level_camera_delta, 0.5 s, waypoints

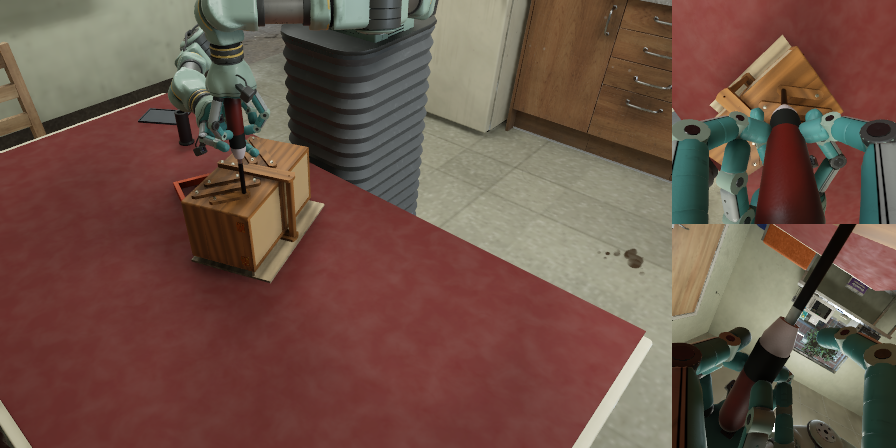R -190 535 974, 62 10 -78, 79 0 62, 70, tips 0 -43 147, 37 22 146, -37 22 146. L -200 519 967, 0 100 -3, -52 -3 -85, 26, tips 0 22 131, 19 -10 131, -17 -9 131. Base. Camera 835, 0 61 79, 100 1 0

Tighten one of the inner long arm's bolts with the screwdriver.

R490493514500500500499t500500500i500500500m500500500 L501496500500500500485t501484489i482516485m513506491 B500500500
